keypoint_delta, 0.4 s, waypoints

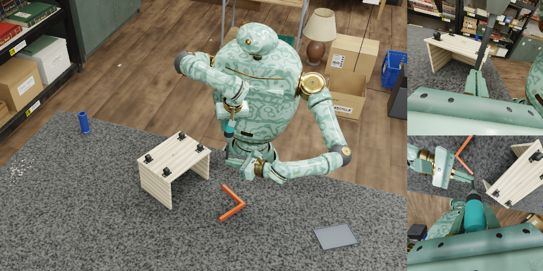R 109 971 1147, -4 97 24, -99 0 -15, 37. L 120 1141 1136, -85 24 48, 49 0 87, 2. Base. Camera 2087, 1 66 75, 100 -2 0

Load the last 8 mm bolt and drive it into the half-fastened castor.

R500499501464499494536499505 L500500501507501512493501487 B500500500
